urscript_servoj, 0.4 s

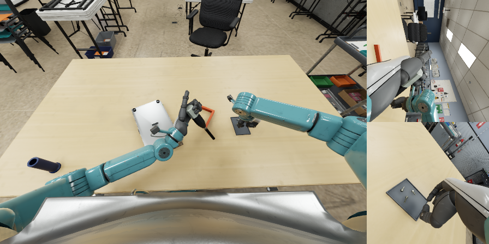R joints 59 44 -80 98 40 -103 136, 446 -314 810, -5 7 -100, 14 -99 -8, 4, tips 18 34 106, 18 61 108, 7 43 74. L joints 27 20 -68 99 70 29 83, 423 -81 1024, 11 -77 62, -95 10 29, 0, tips 66 -94 80, 21 -44 79, 5 -41 76. Torso joints 326. Base. Head -1 58. Camera 131 -2 1368, 53 -1 -85, -2 -100 0
servoj([1.0319, 0.7741, -1.3996, 1.7128, 0.7052, -1.7959, 2.3760]) # right
rq_move(246) # right
set_thumb([0.018, 0.034, 0.106]) # right
set_index([0.018, 0.061, 0.108]) # right
set_middle([0.007, 0.043, 0.074]) # right
servoj([0.4696, 0.3501, -1.1854, 1.7271, 1.2198, 0.4991, 1.4569]) # left
rq_move(255) # left
set_thumb([0.066, -0.094, 0.080]) # left
set_index([0.021, -0.044, 0.079]) # left
set_middle([0.005, -0.041, 0.076]) # left
set_torso([0.326])
set_base([0.000, 0.000, 0.0000])
set_head([-0.0218, 1.0068])

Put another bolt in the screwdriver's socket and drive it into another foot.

servoj([1.0263, 0.7085, -1.4700, 1.5725, 0.5538, -1.7920, 2.3886]) # right
rq_move(245) # right
set_thumb([0.017, 0.033, 0.106]) # right
servoj([0.4672, 0.2297, -1.1909, 1.5419, 1.2100, 0.6976, 1.7039]) # left
set_thumb([0.065, -0.095, 0.080]) # left
set_index([0.022, -0.044, 0.073]) # left
set_middle([0.005, -0.042, 0.070]) # left
